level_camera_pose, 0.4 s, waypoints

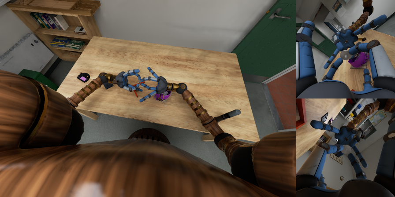R -37 615 421, -98 0 18, 0 -100 1, 28, tips 0 -24 178, 146 0 157, 0 24 179, -146 0 157. L -62 612 425, 99 -3 -16, -16 0 -99, 34, tips 0 27 163, 121 0 174, 0 -27 163, -121 0 175. Base. Camera 828, 0 90 43, 100 0 0
R491654355402500518500400501028t500500500i500500500m500500500r500500500 L485653356599497484484500401034t500500500i500500500m500500500r500500500 B500500500

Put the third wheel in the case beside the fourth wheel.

R488653356402500518500400501029 L485653356599497484484500401019t500496497m500505497
